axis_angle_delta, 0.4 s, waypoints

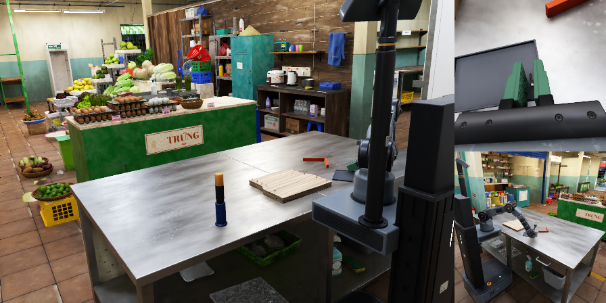R 452 -362 790, 75 46 -47, 52 -85 0, 12. Base. Camera -700 1111 1415, 81 -51 -28, -54 -84 -4

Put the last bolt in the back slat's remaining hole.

position: -0.1 0.0 -0.2; gripper: 0.9
base: 0.0 0.0 0.0
